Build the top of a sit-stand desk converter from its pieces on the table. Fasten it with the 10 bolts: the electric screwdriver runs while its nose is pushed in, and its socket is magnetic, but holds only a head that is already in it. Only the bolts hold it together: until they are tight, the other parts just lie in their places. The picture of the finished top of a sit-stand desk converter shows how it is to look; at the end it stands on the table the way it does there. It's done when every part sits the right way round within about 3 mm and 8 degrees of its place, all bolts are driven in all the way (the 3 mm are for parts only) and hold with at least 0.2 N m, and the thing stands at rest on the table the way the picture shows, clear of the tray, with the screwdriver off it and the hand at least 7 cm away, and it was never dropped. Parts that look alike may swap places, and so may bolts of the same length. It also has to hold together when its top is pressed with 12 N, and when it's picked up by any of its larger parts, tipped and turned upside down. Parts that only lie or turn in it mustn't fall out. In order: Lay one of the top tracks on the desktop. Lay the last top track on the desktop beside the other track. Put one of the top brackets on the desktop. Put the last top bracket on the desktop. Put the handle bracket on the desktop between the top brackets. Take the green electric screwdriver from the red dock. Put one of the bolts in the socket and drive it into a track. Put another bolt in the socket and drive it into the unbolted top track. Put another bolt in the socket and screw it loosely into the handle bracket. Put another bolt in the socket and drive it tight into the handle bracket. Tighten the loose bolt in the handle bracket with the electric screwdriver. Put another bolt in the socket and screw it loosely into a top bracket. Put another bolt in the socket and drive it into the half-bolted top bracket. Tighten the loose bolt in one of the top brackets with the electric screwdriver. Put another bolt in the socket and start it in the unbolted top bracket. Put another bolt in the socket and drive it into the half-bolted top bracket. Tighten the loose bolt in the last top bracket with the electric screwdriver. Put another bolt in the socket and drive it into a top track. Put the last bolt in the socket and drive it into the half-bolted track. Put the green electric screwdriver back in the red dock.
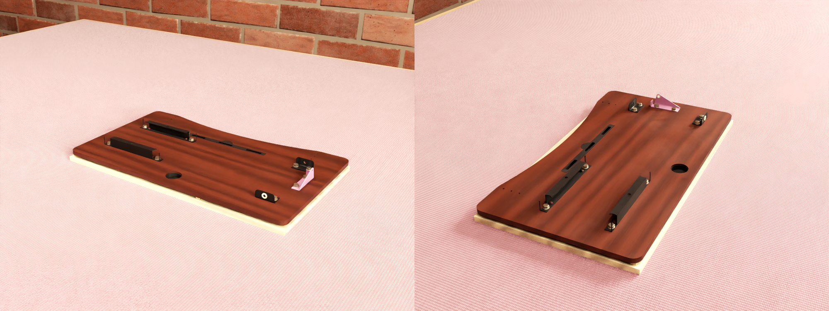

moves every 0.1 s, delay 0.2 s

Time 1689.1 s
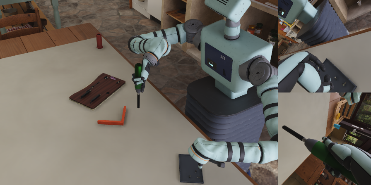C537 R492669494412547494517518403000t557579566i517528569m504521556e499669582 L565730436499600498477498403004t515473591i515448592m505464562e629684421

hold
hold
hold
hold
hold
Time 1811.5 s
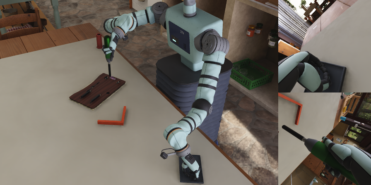C537 R453669561412546494516517403000t557579566i517528569m504521557e461671647 L555748435500600500420500560000t515467590i516456591m505464560e577716512

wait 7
L500497501
L500495501500501500500
L501494502500502500500
L501493502500504500500
L500493502500507500500
L499493503500510500500
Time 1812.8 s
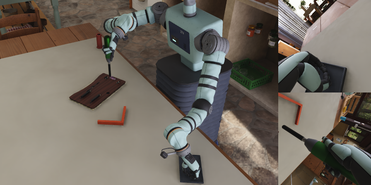C537 R453669561412546494516517403000t557579566i517528569m504521557e461671647 L555747435500600500421500561000t515467590i516456591m505464560e578716512

L499494503500512500500
L500495503500515500500
L499496503500517501500
L499497503500517501500
L500498503500517500500
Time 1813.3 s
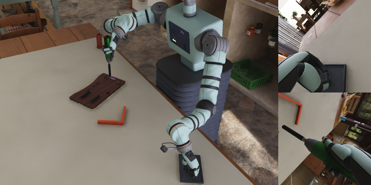C537 R453669561412546494516517403000t557579566i517528569m504521557e461671647 L554744436501600500435500576000t515467590i516456591m505464560e583718513

L500498503500518501500e524499497
L499498503500518501500
L500498503500518501500
L500498503500518500500
L500498503500518500500
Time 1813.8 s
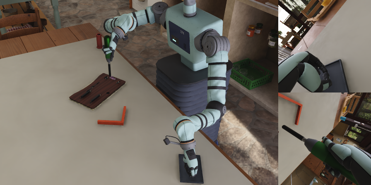C537 R453668561412546494516517403000t557579566i517528569m504521557e461671647 L554744437500600500464500593000t515467590i516456591m505464560e596719513

L499498503500518501500
L499497503500518501500
L500497503500518501500
L500498503500518501500
L500498503500518501500
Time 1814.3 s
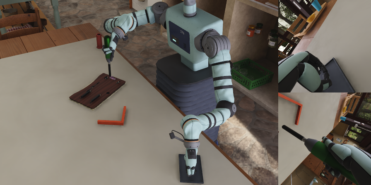C537 R453669561412546494516517403000t557579566i517528569m504521557e461671647 L553744438500600500499500600000t515467590i516456591m505464560e607717512

L499498503500517500500e515491494
L499499503500515500500
L500501503500513501500
L500502502500511501500
L501504502500507500500
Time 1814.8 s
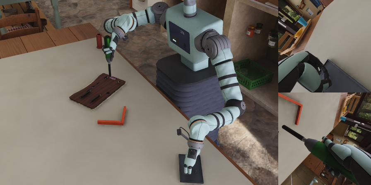C537 R453669561412546494516517403000t557579566i517528569m504521557e461671647 L552744440500600500531500595000t515467590i516456591m505464560e616713510

L501505502500504500500
L500504502500503500500
L500503501
hold
L500500502500500501500
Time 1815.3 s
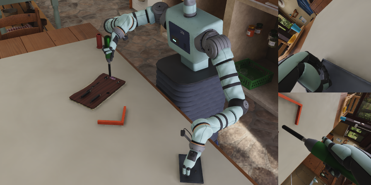C537 R453669561412546494516517403000t557579566i517528569m504521557e461671647 L552747440499600500544501590000t515467590i516456591m505464560e619712510

hold
hold
L501498501
hold
hold
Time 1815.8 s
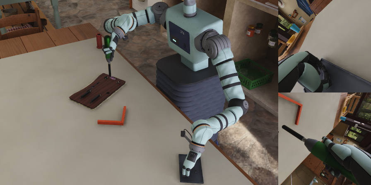C537 R453669561412546494516517403000t557579566i517528569m504521557e461671647 L552748440499600500544501590000t515467590i516456591m505464560e619712510

hold
Li500501500
Lt500501500i500499500
Lt500502500i500498500
Lt500503500i500497500
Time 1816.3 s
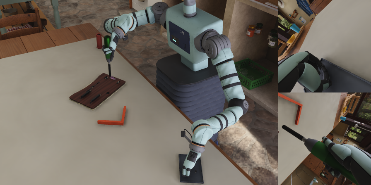C537 R453669561412546494516517403000t557579566i517528569m504521557e461671647 L552748440499600500544501590000t515467590i516456591m505464560e619712510

Lt500506500i499494500m500500501
Lt500504500i499494500m500500502
Lt500503500
hold
Lm500500501
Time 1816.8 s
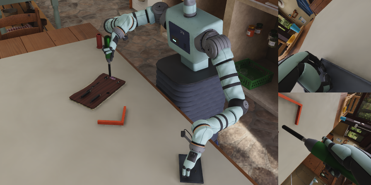C537 R453669561412546494516517403000t557579566i517528569m504521557e461671647 L552748440499600500544501590003t515472590i515450591m505464561e619712510

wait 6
L501495501
L501491501
L502487500
L503484500
L503483500
L503483500
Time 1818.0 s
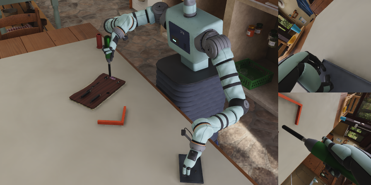C537 R453669561412546494516517403000t557579566i517528569m504521557e461671647 L553746440499600500544501590004t515473590i515448591m505464562e619711509

L502487500
L502491500
hold
hold
hold
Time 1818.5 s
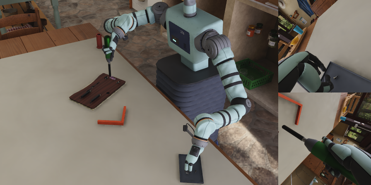C537 R453669561412546494516517403000t557579566i517528569m504521557e461671647 L554739439499600500544501590004t515473590i515448591m505464562e621709508

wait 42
L500500502
L500503502
L499507502500501499500
L499511503
L500512503500501500500
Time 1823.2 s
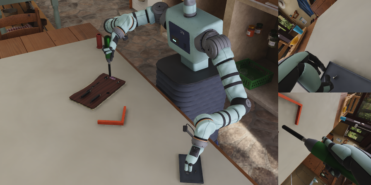C537 R453669561412546494516517403000t557579566i517528569m504521557e461671647 L554740439499600500544501590004t515473590i515448591m505464562e620709508

L499510503
L500507502
L500505502
L500503502
L500500501
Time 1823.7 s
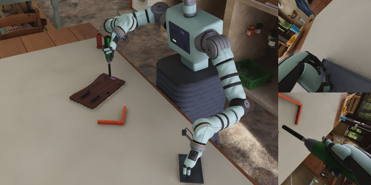C537 R453669561412546494516517403000t557579566i517528569m504521557e461671647 L553747440499600500545500589004t515473590i515448591m505464562e620711509

L501499501
hold
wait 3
L500498501
L500499501
hold
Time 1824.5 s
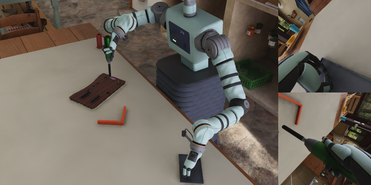C537 R453669561412546494516517403000t557579566i517528569m504521557e461671647 L553748440499600500545500589004t515473590i515448591m505464562e620711510

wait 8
Lt500495500i500504500
hold
Li500504500
Lt500497500i500505500
Li501504500
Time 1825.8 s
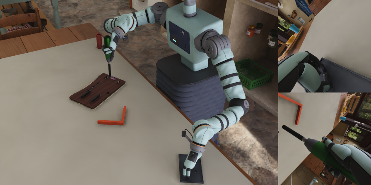C537 R453669561412546494516517403000t557579566i517528569m504521557e461671647 L553748440499600500545500589000t515470590i515451591m506464562e619712510

Lt500497500i501505500
Lt500496500
Lt500501500i499500500
Lt500499498i500502498m500500499
Lm500500498
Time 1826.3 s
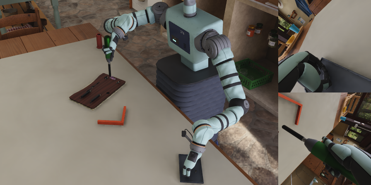C537 R453669561412546494516517403000t557579566i517528569m504521557e461671647 L553748440499600500545500589000t515467591i516456592m506464562e620712510

Lt500498499
Lm500500498
Lm500500498
Le501496497
L501495501
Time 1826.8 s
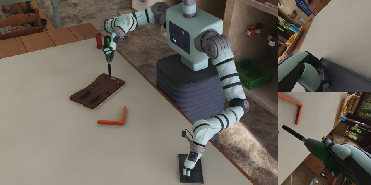C537 R453669561412546494516517403000t557579566i517528569m504521557e461671647 L553748440499600500545500589000t514467590i516456591m506464560e619712510

L501493501
L500494501
Li500502499
hold
hold
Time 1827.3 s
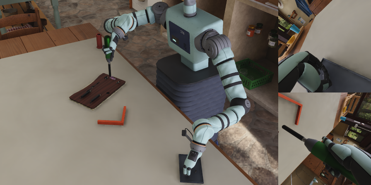C537 R453669561412546494516517403000t557579566i517528569m504521557e461671647 L553747440499600500545500589000t515467590i516456592m506464559e620710509

hold
hold
hold
hold
Lm500500501
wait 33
Lt500499500
hold
hold
L501497502499501500500
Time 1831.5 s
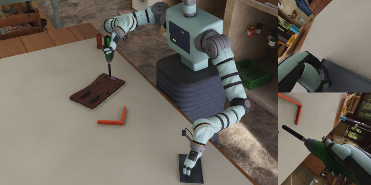C537 R453669561412546494516517403000t557579566i517528569m504521557e461671647 L553747440499600500545500589000t514467590i516456592m506464559e620710509

L500495502
L499492503499501500500
R502498501 L498489506499502501500
L495487509498504502500
R502497501 L493486512497505503500
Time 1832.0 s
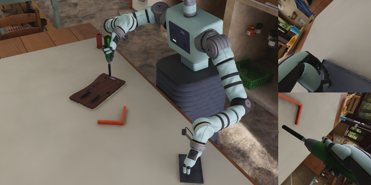C537 R453669561412546494516517403000t557579566i517528569m504521557e461671647 L553745440499600499546501589000t514467591i516456592m506464559e621710509

R502497500 L492485514496507504500
L491485516495508505500
R502498500 L490486517495508505500
R502498500 L490488518495508504500
R502498500 L490490518496508504500
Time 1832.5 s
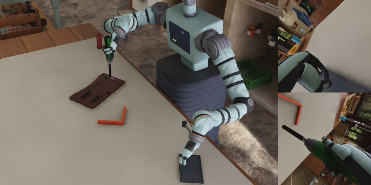C537 R454668560412546494516517403000t557579566i517528569m504521557e461671646 L548739447493599493555510583000t514467591i516456592m506464559e625710511

R502498500 L490491517496508504500
R502497499 L490491516495508504500
R502497499 L490492516495508504500
R503498499 L491492517495508504500
R503498498 L491493517495508504500
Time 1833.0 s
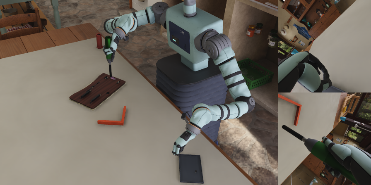C537 R454668559412546494516517403000t557579566i517528569m504521557e461671645 L542734455484598485566522572000t514467591i516456592m506464559e628711514

R503498498 L491494517494507504500
R503498499 L490494517494507503500
R503498499 L490494517494508503500
R503497498 L490495517494508503500
R504497498 L490496517495507503500
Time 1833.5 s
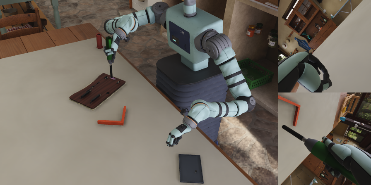C537 R456668557412546494516517403000t557579566i517528569m504521557e462670643 L536731464475594478574533559000t514467591i516456592m506464559e630713518

R504498498 L490497517494507503500t500498499
R504498498 L490498517494507503500
R504497498 L491497517494506502500
R504497497 L490497517494506502500
R504498497 L490496517493507503500
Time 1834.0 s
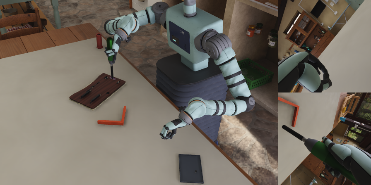C537 R457668555412546494516517403000t557579566i517528569m504521557e462670640 L530730473467590471579543544000t514467591i516456592m506464559e630715521

R503498497 L490496517493507503500
R503498498 L490497517493507502500
R504498498 L490497517493507502500
R504498497 L490497517493506502500
R504499496 L490497518493506502500
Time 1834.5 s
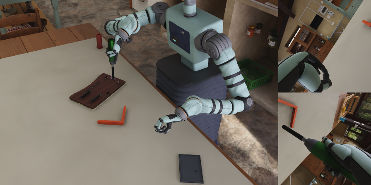C537 R459668553412546494516517403000t557579566i517528569m504521557e463670638 L524729481459584464581551527000t514467591i516456592m506464559e630717524

R504499497 L490496518493506502500
R504498497 L490497517493506501500
R504497497 L490497517493507501500
R504498497 L490497517492506502500
R504498497 L490497517492506502500
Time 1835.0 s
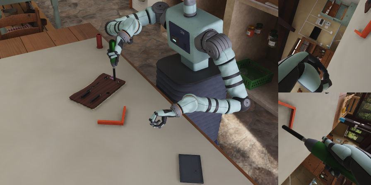C537 R460669550412546494516517403000t557579566i517528569m504521557e464670635 L518728490452577459582556511000t514467591i516456592m506464559e628720527

R503498497 L490497518492506501500
R503498498 L490498518492506501500
R503499498 L490498518492506501500
R503499498 L489497517492506501500
R503498498 L489497517492505501500
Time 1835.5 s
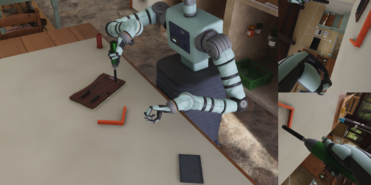C537 R462669548412546494516517403000t557579566i517528569m504521557e465669632 L512727499445569453581558492000t514467590i516456592m506464559e626722529

R503498498 L489497518491505501500
R503498498 L489497519491506501500
R503498499 L489497518491505501500
R503498499 L489497518491505501500
R503498498 L489498519491505500500
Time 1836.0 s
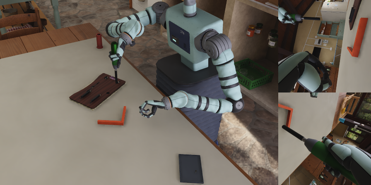C537 R463669546412546494516517403000t557579566i517528569m504521557e466669630 L505726508439560448578557475000t514467590i516456592m506464559e622724530

R502498499 L489498519491505500500
R502498499 L489497518490505501500
R503498499 L489497518490505501500
R503498500 L488497519490504500500
R502498500 L488497519490504500500
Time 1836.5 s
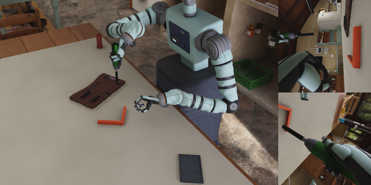C537 R464669544412546494516517403000t557579566i517528569m504521557e466669629 L499725517434550444575552458000t514467590i516456592m506464559e617726531

R502498500 L489497519490504500500
R502498500 L489497519490504500500
R502498500 L489497519490504500500
R502498499 L489496518490503500500
L489496518490503500500
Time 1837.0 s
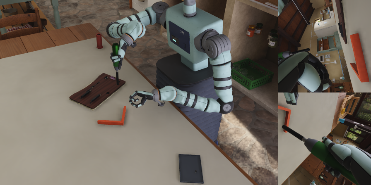C537 R465670543412546494516517403000t557579566i517528569m504521557e467669628 L492724527430538440571542443000t514467590i516456592m506464559e610729533

R501498500 L489496518490503500500
R502498500 L489496518490503500500
L488496519489502500500
R502498501 L488496519489502499500
L487495519489502499500
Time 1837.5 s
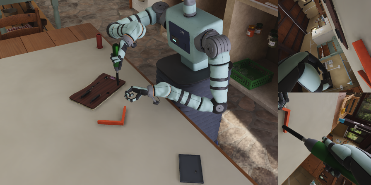C537 R465670542412546494516517403000t557579566i517528569m504521557e467669627 L485723536426526438568530432000t514467590i516456592m506464559e603730535

L487495519489502500500
R501498501 L486494517489502500500
L486493514490502499500
R502498500 L487492510492502499500
L488493506494501500500
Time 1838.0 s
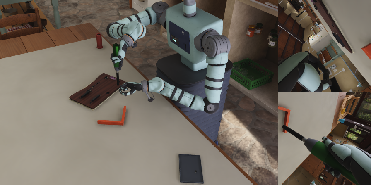C537 R465670542412546494516517403000t557579566i517528569m504521557e467669627 L477721546425513436566513426000t514467590i516456592m506464559e593731537

L491494503496501500500
L494495501498501500500
L497496500499500500500
L499497500
L500498500
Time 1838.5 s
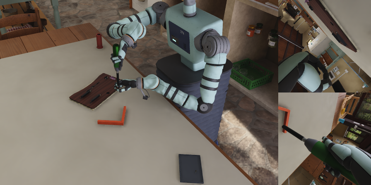C537 R465670542412546494516517403000t557579566i517528569m504521557e467669626 L471718549423507436564505423000t514467590i516456592m506464559e586730535

hold
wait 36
R501498502
R500498503500502500500
R500499504500503500500
R499500505500504499500
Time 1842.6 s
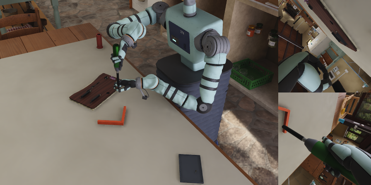C537 R465670542412546494516517403000t557579566i517528569m504521557e467669627 L470717548423507436564505424000t514467590i516456592m506464559e585730535

R498500507500506499500
R497501509500508499500
R496502510500509500500
R496503510500509500500
R496503510500508500500
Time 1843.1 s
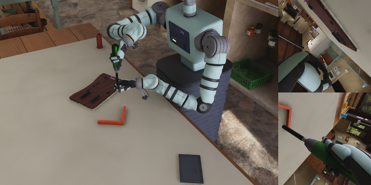C537 R464671545412547503506517402000t557579566i517528569m504521556e468670626 L470717548423507436564505424000t514467590i516456592m506464559e585730535

R497502509500506499500
R498502507500505499500
R499501504
R500500502501502500500
hold
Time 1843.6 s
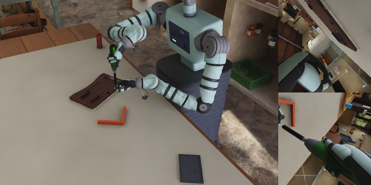C537 R461674550413547514493517402000t557579566i517528569m504521556e468673626 L470717548423507436564505424000t514467590i516456592m506464559e585730535

hold
hold
hold
Lt500499500
hold
hold
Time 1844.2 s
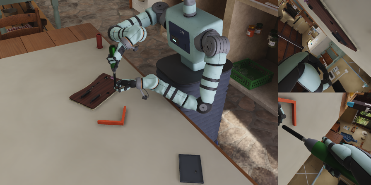C537 R461674550413546516491518402000t557579566i517528569m504521556e469673626 L470717548423507436564505424000t514467590i516456592m506464559e585730535

hold
hold
hold
hold
hold
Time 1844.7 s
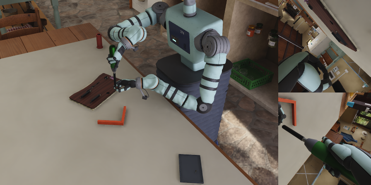C537 R461674550413546516491518402000t557579566i517528569m504521556e469673626 L470717548423507436564505424000t514467591i516456591m506464559e585730535

hold
hold
hold
hold
hold
hold
Lt500498499
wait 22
Li500501500
hold
hold
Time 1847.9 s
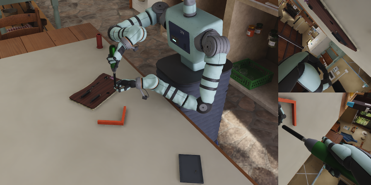C537 R461674550413546516491518402000t557579566i517528569m504521556e469673626 L470717548423507436564505424000t514467591i516456591m506464559e585730535

hold
hold
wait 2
Li500502499
hold
hold
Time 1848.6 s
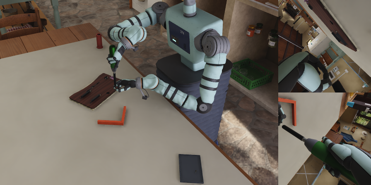C537 R461674550413546516491518402000t557579566i517528569m504521556e469673626 L470717548423507436564505424000t514467591i516456592m506464559e585730535

R501498501
R501500500499498500500
R501502499
R501503499500498499500
R501503499500497499500
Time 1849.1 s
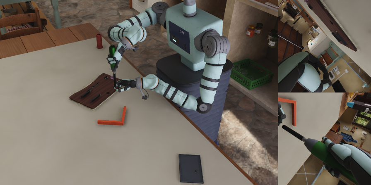C537 R461675550413546515492517402000t557579566i517528569m504521556e468673626 L470717548423507436564505424000t514467591i516456592m506464559e585730535

R501502499500497500500
R501502500
R501501501500499499500
R502500501
R502499501
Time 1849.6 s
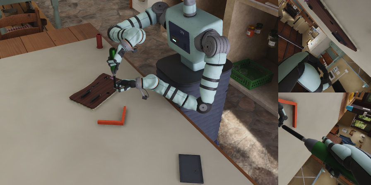C537 R460678549412546512496518402000t557579566i517528569m504521556e468674628 L470717548423507436564505424000t514467591i516456592m506464559e585730535

R502499501
hold
hold
R502498502
hold
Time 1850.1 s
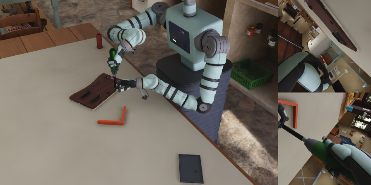C537 R461678549412547511497518402000t557579566i517528569m504521556e468675628 L470717548423507436564505424000t514467591i516456592m506464559e585730535

hold
R502499502499501500500
R502499502499503500500
R502498502500505500500
R501498502500507499500 L501497501
